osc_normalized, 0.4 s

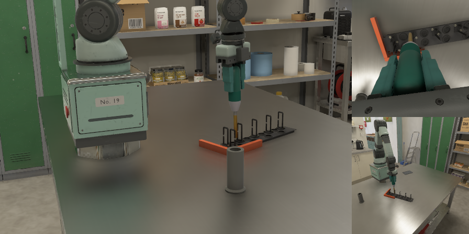R 360 -116 178, 4 2 -100, 92 38 4, 36. Camera -203 -1332 449, 29 92 -26, 95 -31 -3

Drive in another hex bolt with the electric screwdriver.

[-0.009, -0.002, -0.033, 0.000, 0.000, 0.000, 0.45]
